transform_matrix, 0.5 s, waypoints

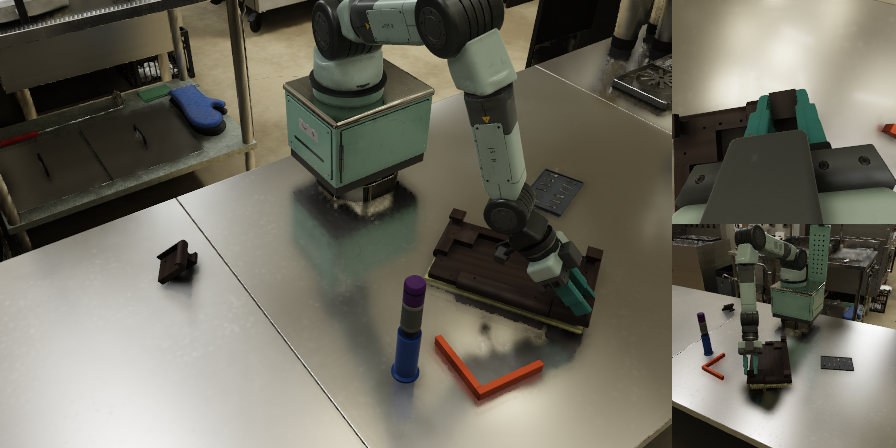R 594 62 67, 61 36 -71, 51 -86 0, 28. Camera 972 -709 882, -63 42 -65, 56 83 0
matrix: 0.611 0.510 0.606 0.594 0.362 -0.860 0.359 0.062 0.704 0.000 -0.710 0.067; gripper: 0.028

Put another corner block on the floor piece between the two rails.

matrix: 0.620 0.510 0.596 0.588 0.360 -0.860 0.361 0.064 0.697 -0.010 -0.717 0.058; gripper: 0.000
